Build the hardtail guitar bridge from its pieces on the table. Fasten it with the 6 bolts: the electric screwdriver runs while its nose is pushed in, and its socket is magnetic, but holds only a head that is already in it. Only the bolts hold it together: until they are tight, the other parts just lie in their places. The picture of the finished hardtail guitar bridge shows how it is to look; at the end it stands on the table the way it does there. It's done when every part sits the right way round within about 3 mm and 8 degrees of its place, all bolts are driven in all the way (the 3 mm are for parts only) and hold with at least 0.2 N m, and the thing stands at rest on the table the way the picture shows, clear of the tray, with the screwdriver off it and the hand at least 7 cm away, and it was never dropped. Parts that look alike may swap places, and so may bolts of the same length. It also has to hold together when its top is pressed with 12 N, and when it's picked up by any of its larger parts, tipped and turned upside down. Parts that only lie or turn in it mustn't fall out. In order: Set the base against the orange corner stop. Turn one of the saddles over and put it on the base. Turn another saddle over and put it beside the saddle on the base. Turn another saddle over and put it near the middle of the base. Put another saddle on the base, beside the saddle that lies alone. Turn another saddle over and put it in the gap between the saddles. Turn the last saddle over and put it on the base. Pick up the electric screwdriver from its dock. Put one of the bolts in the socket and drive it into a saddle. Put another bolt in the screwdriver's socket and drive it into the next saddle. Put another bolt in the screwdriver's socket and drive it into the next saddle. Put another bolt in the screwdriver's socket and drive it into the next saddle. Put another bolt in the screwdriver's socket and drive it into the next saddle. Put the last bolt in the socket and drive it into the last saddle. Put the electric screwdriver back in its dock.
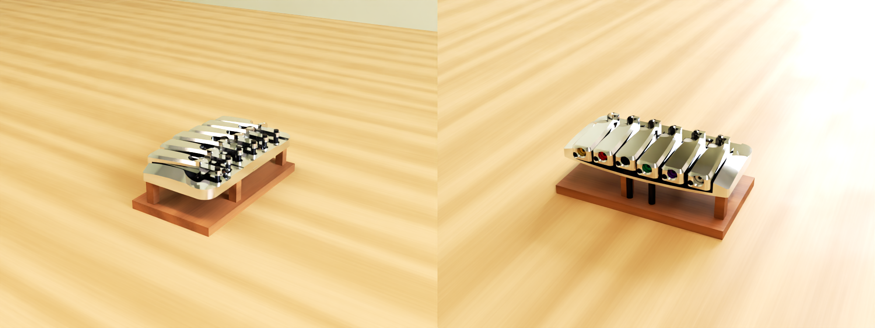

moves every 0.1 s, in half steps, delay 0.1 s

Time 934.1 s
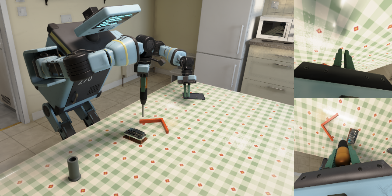C524 R498610509500600500490500400034e436570466 L567653590503589455594482471009e518597676

L529508532503464510500e497490505
L527510533503464510500
L527508533503464510500
L527512537503464510500
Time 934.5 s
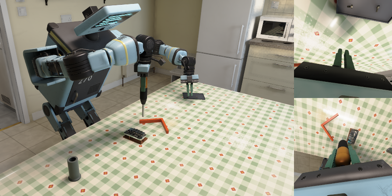C524 R498610509500600500490500400034e436569466 L573655598508591459599490498009e518595677

L532508538503464508500
L534510542501464508500
L539514547501464508500
L544516554501466506500
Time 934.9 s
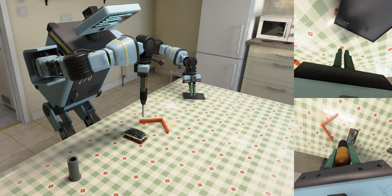C524 R498610509500600500490500400034e436569466 L581658608514592464596497528009e517595678

L546514554501476504500
L541510549500484502500
L529508532
L517504518500498500500
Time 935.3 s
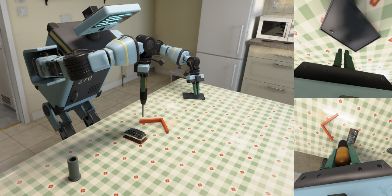C524 R498610509500600500490500400034e436569466 L589660618516593466591499541009e517596678

hold
L500500502
hold
hold
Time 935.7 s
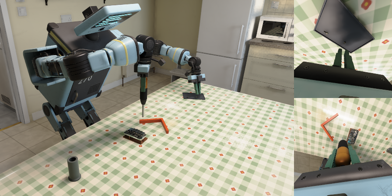C524 R498610509500600500490500400034e436569466 L590661619516593466591499541009e517596678

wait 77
L500502500
L502504500
L500506500
L500510502
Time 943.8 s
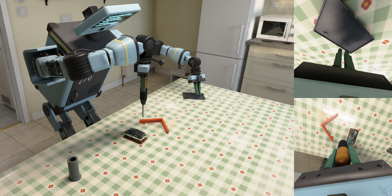C524 R498610509500600500490500400034e436569466 L590662619516593466591499541009e517596678

L500512502
L500512500
L500510500
L500508500
